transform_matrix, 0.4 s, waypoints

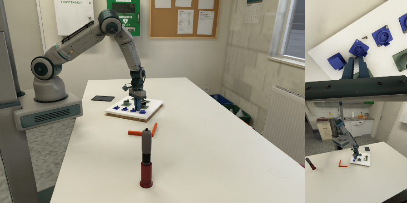R 512 -130 47, 0 1 -100, -7 100 1, 11. Base. Camera -253 -1186 569, 60 72 -34, 77 -64 2
matrix: -0.997 -0.072 -0.003 0.512 -0.072 0.997 0.007 -0.130 0.002 0.007 -1.000 0.047; gripper: 0.011
base: 0.000 0.000 0.000

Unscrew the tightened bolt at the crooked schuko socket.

matrix: -0.770 0.637 -0.004 0.511 0.637 0.770 0.003 -0.134 0.005 0.000 -1.000 0.047
